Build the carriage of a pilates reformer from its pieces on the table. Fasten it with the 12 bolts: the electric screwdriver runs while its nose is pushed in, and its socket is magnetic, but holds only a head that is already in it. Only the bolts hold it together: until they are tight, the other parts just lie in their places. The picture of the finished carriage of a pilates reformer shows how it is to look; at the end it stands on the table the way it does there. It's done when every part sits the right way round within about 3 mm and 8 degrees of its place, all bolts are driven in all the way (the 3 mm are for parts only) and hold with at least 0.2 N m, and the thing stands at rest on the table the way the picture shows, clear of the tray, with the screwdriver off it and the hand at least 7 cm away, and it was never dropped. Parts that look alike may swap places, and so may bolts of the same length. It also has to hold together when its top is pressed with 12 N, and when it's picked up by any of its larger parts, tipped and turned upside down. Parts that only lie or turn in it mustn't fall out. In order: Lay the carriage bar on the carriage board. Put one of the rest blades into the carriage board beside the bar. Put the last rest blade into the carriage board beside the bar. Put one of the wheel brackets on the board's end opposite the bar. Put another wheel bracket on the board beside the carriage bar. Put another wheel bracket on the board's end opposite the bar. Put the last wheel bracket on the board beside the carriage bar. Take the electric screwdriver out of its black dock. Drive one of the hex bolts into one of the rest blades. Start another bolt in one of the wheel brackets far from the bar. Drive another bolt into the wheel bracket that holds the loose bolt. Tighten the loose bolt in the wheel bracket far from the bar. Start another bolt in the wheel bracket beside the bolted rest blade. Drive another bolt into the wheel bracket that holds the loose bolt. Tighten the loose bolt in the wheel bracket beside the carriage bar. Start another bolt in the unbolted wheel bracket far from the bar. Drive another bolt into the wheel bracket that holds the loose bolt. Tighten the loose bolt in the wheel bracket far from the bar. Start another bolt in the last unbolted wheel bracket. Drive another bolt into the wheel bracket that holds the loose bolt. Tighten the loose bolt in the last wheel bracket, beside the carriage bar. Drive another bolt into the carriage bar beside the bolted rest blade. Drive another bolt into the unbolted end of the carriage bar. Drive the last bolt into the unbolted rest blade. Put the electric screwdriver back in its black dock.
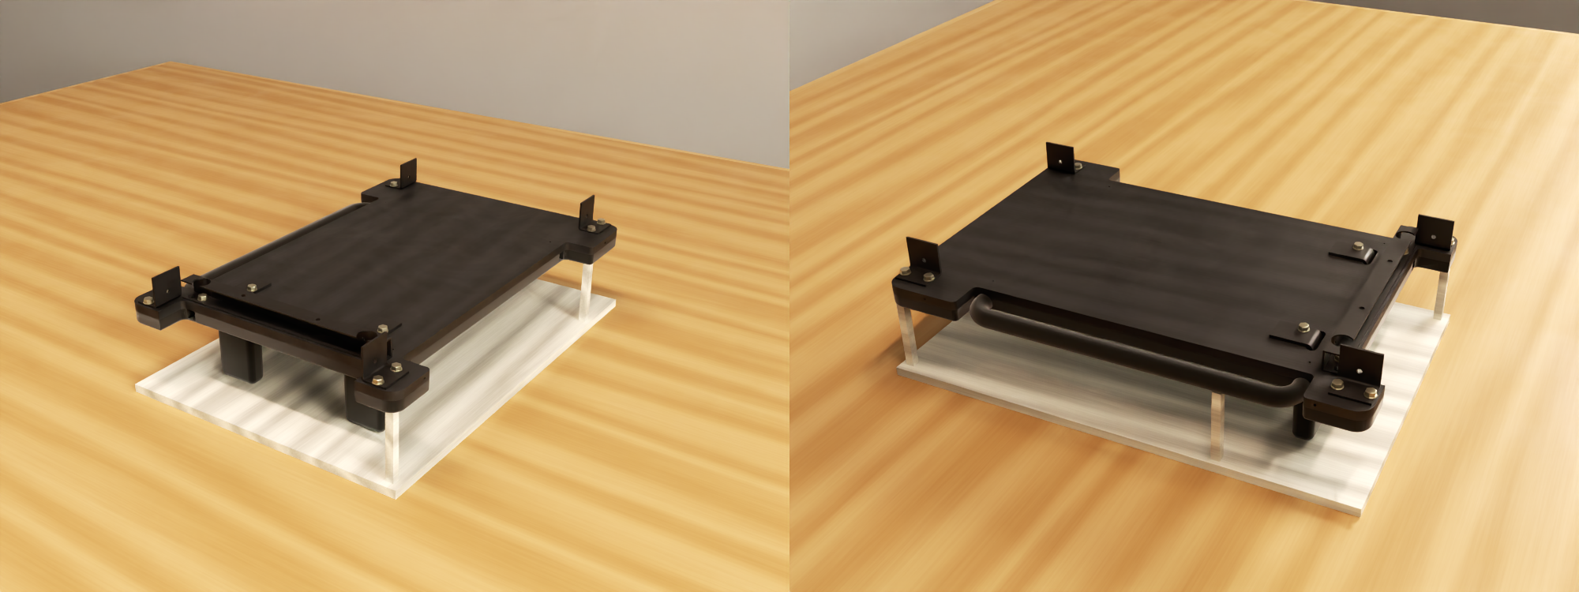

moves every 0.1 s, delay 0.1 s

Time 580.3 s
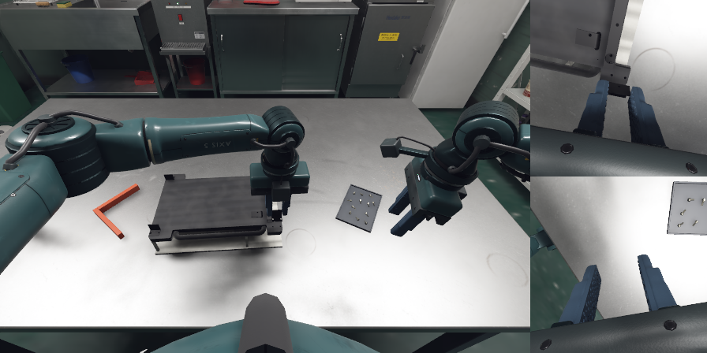C544 R556602326483598505525500597040e621554273 L501616341500600500600500507022e432552314 E500544

L500506501
L500506501
L501506501
L501506501
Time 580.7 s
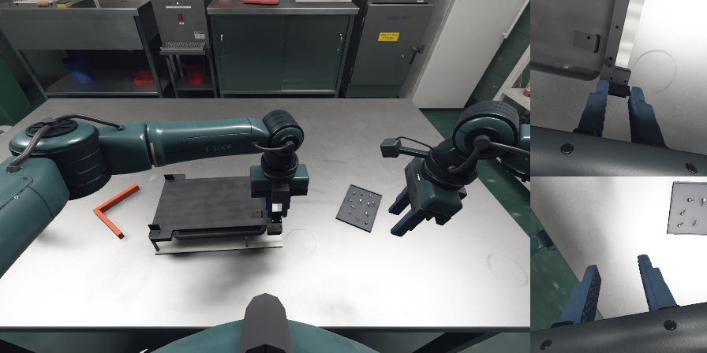C544 R556602326483598505525500597040e621554273 L501619342500600500600500507022e433554314 E500544

L500505500
L500505501
L500506501
L501506501
